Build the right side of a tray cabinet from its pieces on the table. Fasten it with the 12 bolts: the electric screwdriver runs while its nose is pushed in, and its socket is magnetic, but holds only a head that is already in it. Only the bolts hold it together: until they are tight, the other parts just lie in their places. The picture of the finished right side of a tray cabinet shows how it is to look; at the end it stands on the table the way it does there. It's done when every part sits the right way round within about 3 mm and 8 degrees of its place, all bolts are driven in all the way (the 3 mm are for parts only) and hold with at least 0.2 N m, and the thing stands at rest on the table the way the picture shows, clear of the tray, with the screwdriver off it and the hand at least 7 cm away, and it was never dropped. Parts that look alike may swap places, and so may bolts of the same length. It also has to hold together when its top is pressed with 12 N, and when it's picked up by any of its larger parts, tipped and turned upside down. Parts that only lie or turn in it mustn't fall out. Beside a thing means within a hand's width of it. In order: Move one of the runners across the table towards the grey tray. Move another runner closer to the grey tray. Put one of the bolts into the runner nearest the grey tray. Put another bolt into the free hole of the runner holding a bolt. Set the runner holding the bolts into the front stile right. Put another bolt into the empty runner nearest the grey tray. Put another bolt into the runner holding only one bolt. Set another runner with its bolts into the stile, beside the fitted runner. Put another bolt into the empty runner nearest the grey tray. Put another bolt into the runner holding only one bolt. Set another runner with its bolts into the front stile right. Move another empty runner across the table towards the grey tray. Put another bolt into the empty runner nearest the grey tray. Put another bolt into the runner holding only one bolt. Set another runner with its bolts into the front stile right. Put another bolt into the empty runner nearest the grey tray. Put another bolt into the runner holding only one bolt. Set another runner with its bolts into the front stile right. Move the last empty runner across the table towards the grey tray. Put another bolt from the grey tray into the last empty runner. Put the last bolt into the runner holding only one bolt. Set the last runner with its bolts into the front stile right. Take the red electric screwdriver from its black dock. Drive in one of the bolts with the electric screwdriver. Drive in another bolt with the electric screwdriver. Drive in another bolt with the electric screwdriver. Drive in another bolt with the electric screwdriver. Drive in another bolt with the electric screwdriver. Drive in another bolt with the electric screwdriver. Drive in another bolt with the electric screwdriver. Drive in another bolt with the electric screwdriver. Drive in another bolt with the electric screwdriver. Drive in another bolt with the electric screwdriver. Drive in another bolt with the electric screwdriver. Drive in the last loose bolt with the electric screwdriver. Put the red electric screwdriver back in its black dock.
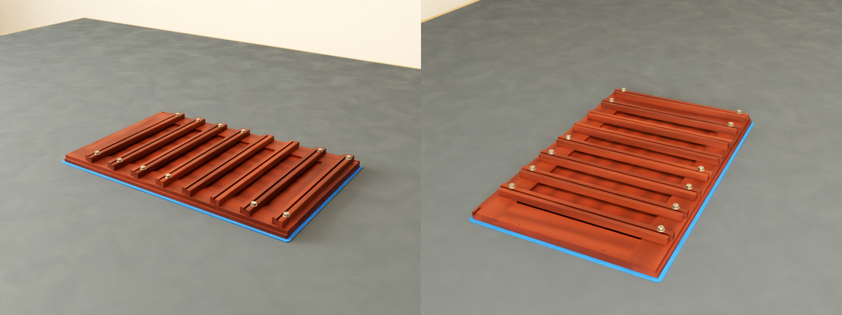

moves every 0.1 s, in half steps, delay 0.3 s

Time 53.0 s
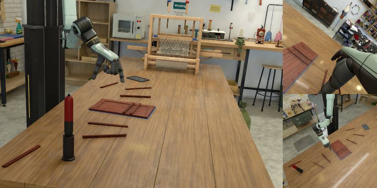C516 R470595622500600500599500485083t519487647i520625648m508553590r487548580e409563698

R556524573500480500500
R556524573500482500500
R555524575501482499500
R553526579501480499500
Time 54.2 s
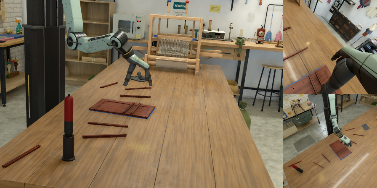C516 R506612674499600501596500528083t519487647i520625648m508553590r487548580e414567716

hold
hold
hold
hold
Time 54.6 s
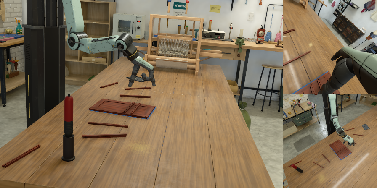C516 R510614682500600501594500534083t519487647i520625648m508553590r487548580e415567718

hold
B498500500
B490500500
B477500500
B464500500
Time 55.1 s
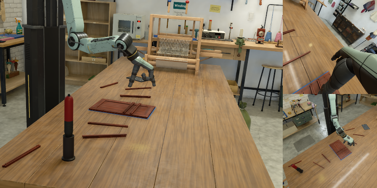C516 R510614681500600501594500534083t519487647i520625648m508553590r487548580e415567718

B455500500
B451500500
B454500500
B461500500
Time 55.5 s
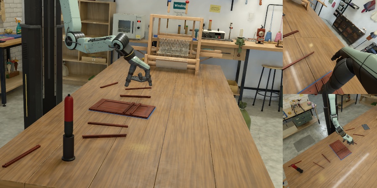C516 R503615687500600501594500534083t519487647i520625648m508553590r487548580e408567723

B473500500
B487500500
B497500497
R502504490 B500500490
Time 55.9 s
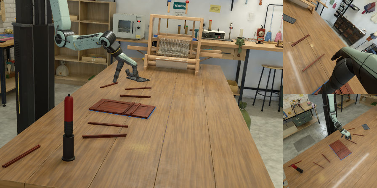C516 R485614700500600501594499534083t519487647i520625648m508553590r487548580e390567737

R492502480500504500500 B501500482
R484498474500506500500 B500500473
R480498470500508500500 B500500466
R480498470500508500500 B500500459
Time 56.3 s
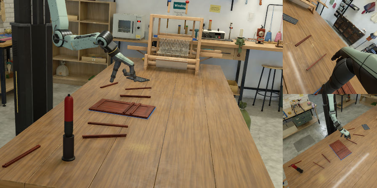C516 R483615699500600501594500533083t519487647i520625648m508553590r487548580e389567737

R482500473500506500500 B500500452
R484502474500506500500 B500500447
R482500478500506500500 B500500442
R482500484500504500500 B500500439
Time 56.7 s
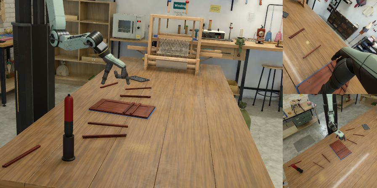C516 R472614680501600501598499518083t519487647i520625648m508553590r487548580e385567733

R485500487500504500500 B500500436
R489500491 B500500435
R493500493499502501500 B500500434
B500500434
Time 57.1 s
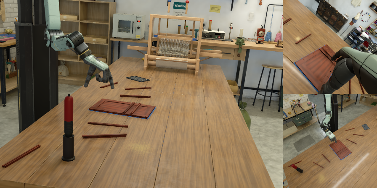C516 R451614657501600501600499497083t519487647i520625648m508553590r487548580e378567727

B500500436
R503498503 B500500439
R508500506500498500500 B500500443
R514500506 B500500448
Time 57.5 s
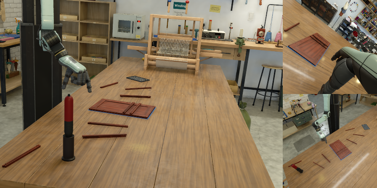C516 R422614636501600501596500473083t519487647i520625648m508553590r487548580e367567722

R518500508500496500500 B500500453
R521500508500494500500 B500500459
R524500508 B500500466
R528500509500496500500 B500500474
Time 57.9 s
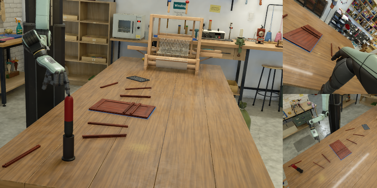C516 R402614627501600500591499458083t519487647i520625648m508553590r487548580e361567721

R532500511500492500500 B500500482
R534500509500492500500 B500500490
R534500509500494500500 B502500497
R531500509500494500500 B508500500
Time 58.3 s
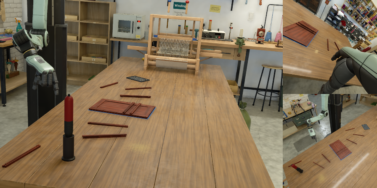C516 R394614625501600501588500453083t519487647i520625648m508553590r487548580e358567720

R522500506 B517500501
R511502500500498500500 B527500501
R504504496501498499500 B536500500
B543500500
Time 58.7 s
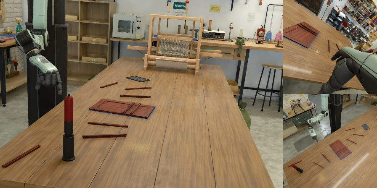C516 R400614625500600500590500456083t519487647i520625648m508553590r487548580e360567717

B549500500
B554500500
B557500500
B559500500
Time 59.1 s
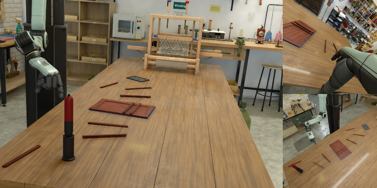C516 R402614611501600500590499457083t519487647i520625648m508553590r487548580e362567704

B560500500
B558500500
B555500499
B550500499
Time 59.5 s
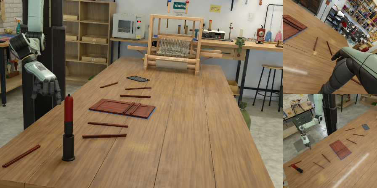C516 R406614586501600501590499457083t519487647i520625648m508553590r487548580e365567680

B544500500
B537500500
B528500500
B519500500
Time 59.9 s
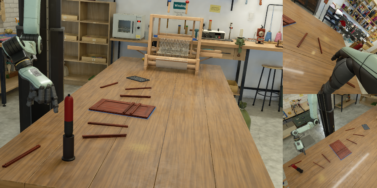C516 R409615562501600501590500457083t519487647i520625648m508553590r487548580e368567655

B510500500
R501496504 B503500503
R510496507499498501500 B499500512
R525498512499494501500 B499500525
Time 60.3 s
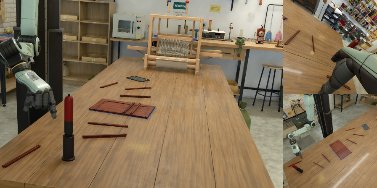C516 R410615548501600501590500457083t519487647i520625648m508553590r487548580e370567642

R541502514500492500500 B500500537
R546502517500492500500 B500500546
R542500518500492500500 B500500553
R532498519500492500500 B500500557
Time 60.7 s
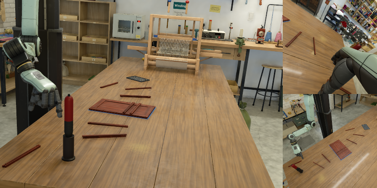C516 R421614553501600500593500464083t519487647i520625648m508553590r487548580e374567643

R522498515500494500500 B500500560
R515500510 B500500560
R506500503 B500500556
R496500496 B500500550
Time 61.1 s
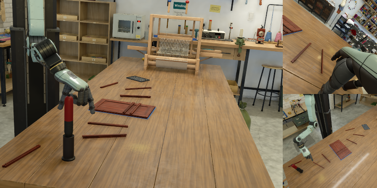C516 R446614567500600501599500483083t519487647i520625648m508553590r487548580e380567645

R485500487500502497500 B500500542
R478500480501506499500 B500500531
R471500472500508500500 B500500519
R465500467500508500500 B500500508
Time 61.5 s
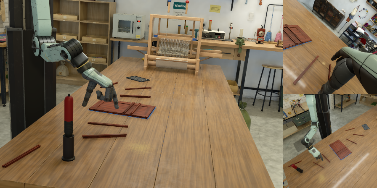C516 R467614584500600501600500502083t519487647i520625648m508553590r487548580e388567648

R465500467500510500500
R472500474500508500500
R482500484500504500500
R492500491
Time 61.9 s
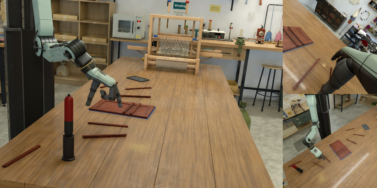C516 R468614585500600501600500503083t519487647i520625648m508553590r487548580e388567649

hold
hold
hold
hold
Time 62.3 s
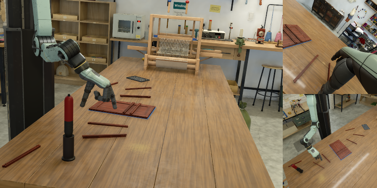C516 R463614580501600501600499499083t519487647i520625648m508553590r487548580e387567648

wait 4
R500498500
Re501514499
Re502524496
Re502528496
Re503528494
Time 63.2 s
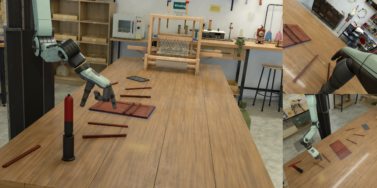C516 R464614580501600501600499499083t519487647i520625648m508553590r487548580e388567648

Re503532494
Re504536493
Re506538492
Re506538489
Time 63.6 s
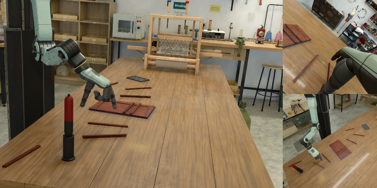C516 R464614580501600501600499499083t519487647i520625648m508553590r487548580e388575647

Re507538487
Re507538487
Re507534487
Re506530489
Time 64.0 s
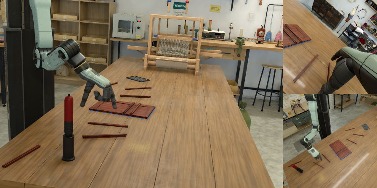C516 R464614580501600501600499499083t519487647i520625648m508553590r487548580e389583645

Re506526489
Re506524492
R500502500
Re503512494
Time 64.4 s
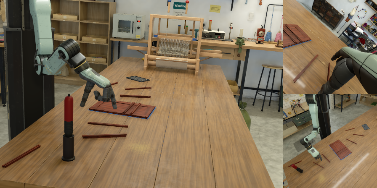C516 R463614580501600501600499499083t519487647i520625648m508553590r487548580e391590643

hold
hold
hold
hold
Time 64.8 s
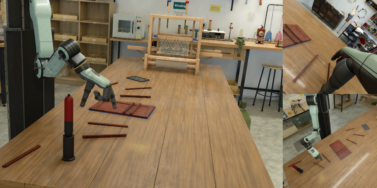C516 R463615580500600501600500499083t519487647i520625648m508553590r487548580e391593642

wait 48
R500496497t500502501i499491502
R502486487t500506501i499488502
R505472476500502500500t500509501i500486501
R508452462t500511501i500488500
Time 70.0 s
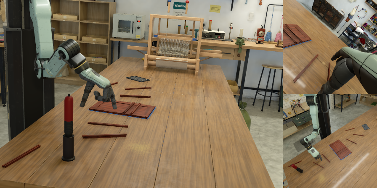C516 R463614580500600501600500499083t519487647i520625648m508553590r487548580e391593642

R510436449501502501500t500509501i500489500
R511426439503504500500t500506499i500489495
R511422437503504500500t500505498i501489489
R510422435501504501500t500507499i502490484
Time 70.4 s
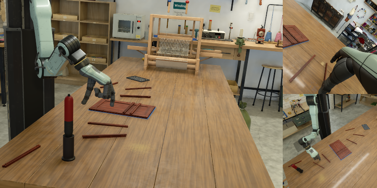C516 R465606574500600501600500498063t520498650i520607650m508553590r487548580e396589632

R510424432500504500500t500509499i502491485
R507430427501504499500t500509495i502491491
R503434422503504500500t500511488i501491496
R499438418501506501500t501511482i501490500
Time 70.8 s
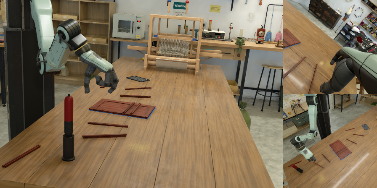C516 R467592562500600503600500496049t520505649i521593639m508553590r487548580e402581620

R496440418500506500500t502511485i501495500
R488444420500506500500t502510491i501495500
R475448424501506499500t501510497i500497500
R464456427501506499500t500508499i500497500
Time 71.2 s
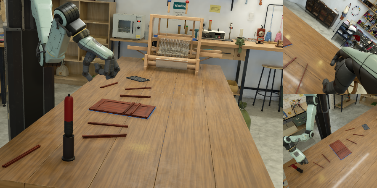C516 R468575542500600505600501492027t521521634i523580631m508553590r487548580e407564600

R454466431500508500500t500506500
R449478435500508500500t500502500
R450492442501508499500t500502500
R449506449501508499500t500503500
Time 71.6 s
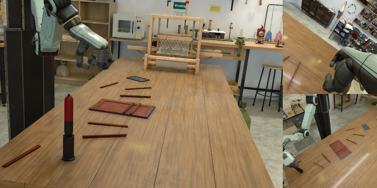C516 R462565526500600507599501487014t522532629i523577631m508553590r487548580e404551588

R445518453501506499500t500501499i500498499
R437534457501508499500t501503498i501495498m500500497r500500497
R432550463501508499500t501505497i501493497m500499496r500500496
R431564471503508500500t501504498i501495498
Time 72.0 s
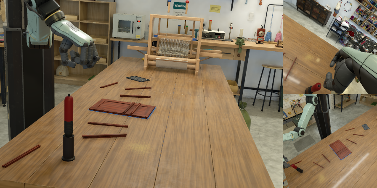C516 R452563515501600509598500482011t522534629i523577630m508553590r487548580e399547584

R433570481501508501500t499499502i499504502m500500502r500500503
R438576493500508500500t500497503
R441582501501506499500r500500503
R445584506501506499500
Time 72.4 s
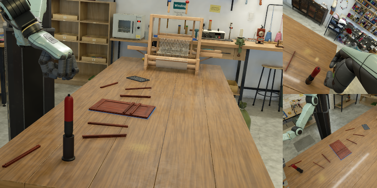C516 R438574506503599511597500477003t523539626i525570628m508552586r487548576e391547582

R446586507500506500500m500500501
R453588514500506500500
R458590520
R461590523500504500500
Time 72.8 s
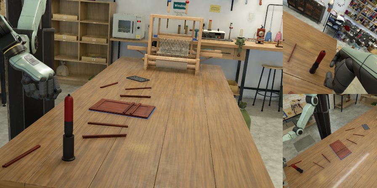C516 R425591505504599512596500471009t523536629i523576631m508552589r487548580e383555586

R463590525503504500500
R464590523503504500500
R467586520500504500500
R473578518500504500500
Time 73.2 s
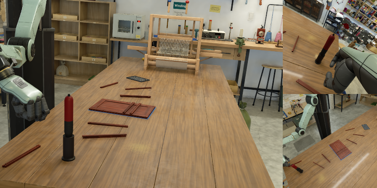C516 R414614510505599513595499468009t523536629i523576631m508552590r487548580e377566594

R481566512
R491550505
R499534501
R500516500
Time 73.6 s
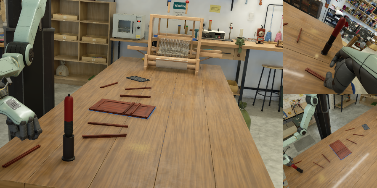C516 R408630514506599514594499465009t523536629i523576631m508552590r487548580e374570598

hold
hold
hold
hold
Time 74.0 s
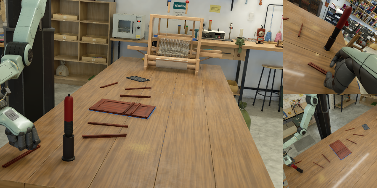C516 R406639515506599514594500465009t523536629i523576631m508552590r487548580e374569598

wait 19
R500502500
R499512499
R496520496
R496524496
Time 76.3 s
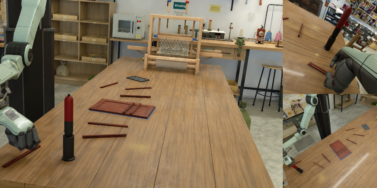C516 R406638515506599514594500465009t523536629i523576631m508552590r487548580e374570598

R499524496
R499524499497500500500
R499518499
hold
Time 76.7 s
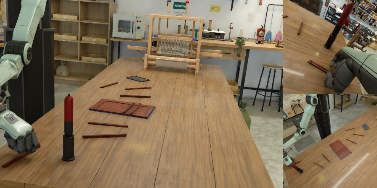C516 R406642514506599514594500465009t523536629i523576631m508552590r487548580e373568596

R500502500
Rt499500500
hold
hold
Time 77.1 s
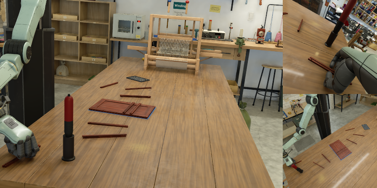C516 R406646513506599513594499465009t523536629i523576631m508552590r487548580e373567595

Rt499500500
Rt499503500i500497500
Rt500502499i501498499m500500499
Rt501504498i501496498m500500497r500500497
Rt501505498i501494498m500499496r500500496
R500500500m500500496
Rt500504499i500496499m500500496r500500496
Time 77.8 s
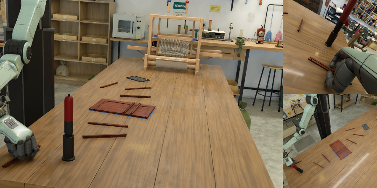C516 R406646514506599513594499465006t522538628i524575630m508552590r487548580e373567595

Rt500504499i500497499m500500496
Ri501496499m500500496r500500497
Rt500504499m500500496r500501497
Rt500505499i501495499m500500496r500501497
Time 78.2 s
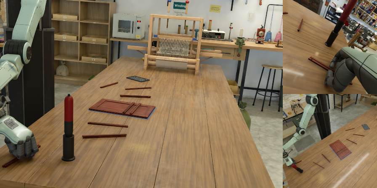C516 R406646514506599513594499465000t523542627i524570629m508552585r487548575e373567595

Rm500500496r500501497
Rm500501497r500501497
Rt500506498i501494498
R500500500m500502499r499501498
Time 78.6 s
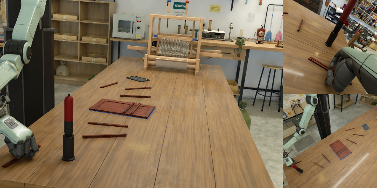C516 R406646514506599513594499465000t523543627i525570630m508552580r487549571e373567595

Ri501494497m500501499r499502499
R500500500
hold
R500498500
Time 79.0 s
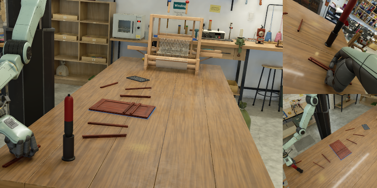C516 R406646513506599513594499465000t523543628i525569630m508554576r486551568e373567595

hold
R500496500
hold
hold
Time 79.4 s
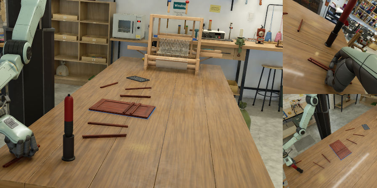C516 R406646513506599513594499465000t523543628i525569630m508554576r486552568e373567595

hold
hold
Rt501506497
hold
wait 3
